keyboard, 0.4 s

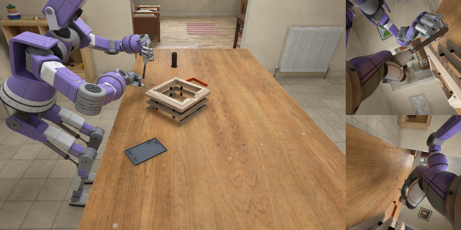R -157 564 1145, 79 49 37, -44 5 89, 0, tips 18 38 107, 19 51 107, 6 44 69, -10 40 62. L -93 411 1169, 74 12 -66, 64 16 75, 0, tips 35 -63 103, 20 -37 69, 6 -36 68, -10 -32 64. Base. Camera 638, 0 56 83, 100 -1 0

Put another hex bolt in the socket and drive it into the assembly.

R> a8 f38 w30 i3 q5 l4 L> a8 f18 w2 k2 e2 l2
